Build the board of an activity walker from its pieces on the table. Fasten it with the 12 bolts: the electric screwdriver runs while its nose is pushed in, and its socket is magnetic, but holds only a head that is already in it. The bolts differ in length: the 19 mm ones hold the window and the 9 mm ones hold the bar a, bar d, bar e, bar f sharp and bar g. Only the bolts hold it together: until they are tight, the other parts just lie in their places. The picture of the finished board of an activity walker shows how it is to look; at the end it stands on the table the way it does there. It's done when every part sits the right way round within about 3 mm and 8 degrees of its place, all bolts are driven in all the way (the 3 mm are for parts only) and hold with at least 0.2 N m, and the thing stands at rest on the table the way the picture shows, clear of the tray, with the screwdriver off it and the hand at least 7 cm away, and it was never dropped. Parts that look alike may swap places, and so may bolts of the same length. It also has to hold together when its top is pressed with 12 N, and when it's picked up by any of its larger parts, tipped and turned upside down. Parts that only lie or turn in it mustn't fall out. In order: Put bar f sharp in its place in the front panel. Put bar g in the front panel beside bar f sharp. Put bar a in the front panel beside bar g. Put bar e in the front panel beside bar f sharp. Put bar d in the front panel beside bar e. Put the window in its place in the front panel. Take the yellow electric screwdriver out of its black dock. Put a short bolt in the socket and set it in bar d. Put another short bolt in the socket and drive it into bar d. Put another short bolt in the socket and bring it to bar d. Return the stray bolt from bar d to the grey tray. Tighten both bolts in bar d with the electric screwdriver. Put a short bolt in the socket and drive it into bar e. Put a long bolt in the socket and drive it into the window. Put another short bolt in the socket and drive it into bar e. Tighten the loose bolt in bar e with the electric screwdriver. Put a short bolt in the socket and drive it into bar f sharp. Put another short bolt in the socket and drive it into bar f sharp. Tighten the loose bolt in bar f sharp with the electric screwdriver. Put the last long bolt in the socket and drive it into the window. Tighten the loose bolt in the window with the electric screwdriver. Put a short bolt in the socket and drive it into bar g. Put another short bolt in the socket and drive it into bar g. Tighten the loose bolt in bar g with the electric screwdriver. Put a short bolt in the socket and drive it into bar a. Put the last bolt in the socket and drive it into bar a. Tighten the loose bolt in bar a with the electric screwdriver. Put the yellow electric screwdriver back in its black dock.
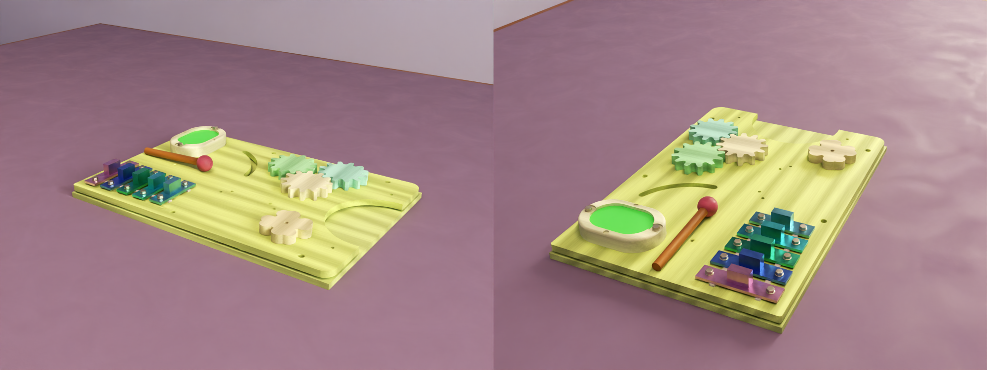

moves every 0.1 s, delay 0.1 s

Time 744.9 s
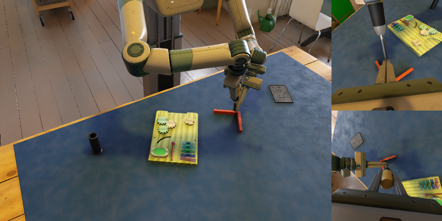C544 R572684472519593530445536425034e475628457 L581721486465574443415500553002e612689607

R500499501505526509500 L501497501
R499499501505527509500 L500497501
R499499501505528509500 L499498501
R499500501505528509500
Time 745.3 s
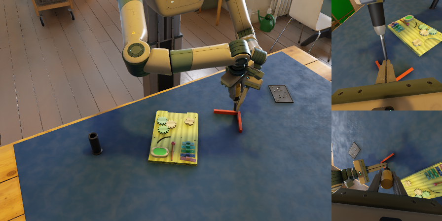C544 R573683472519593531423534445034e475628458 L581721486465575443415500553002e612689607

R499500501505528509500 L499499500
R499499501505527509500
R499499501505527509500 L500498500
R499498502505527509500 L500499502
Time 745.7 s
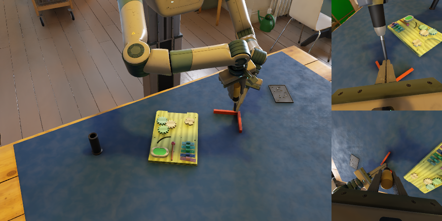C544 R572684472519593530407527474034e475629458 L581721486465574443415500553002e612689607

R499498502505527509500
R499498501505527510500
R499498501505527510500
R499498501505528510500 L499500501
